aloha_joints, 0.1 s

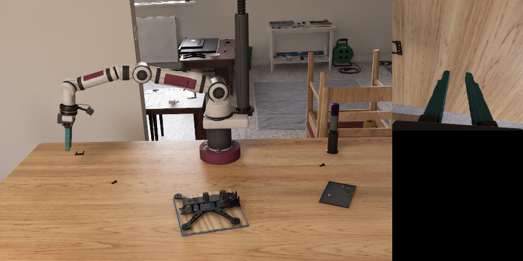R joints 79 66 37 -21 80 -23, 121 -597 112, 7 -16 -98, 98 19 4, 28. Camera 1703 94 830, -92 -10 -38, -9 99 -6
[1.385, 1.156, 0.638, -0.359, 1.389, -0.406, 0.35]

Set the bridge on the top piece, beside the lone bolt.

[1.472, 1.170, 0.629, -0.354, 1.370, -0.462, 0.29]
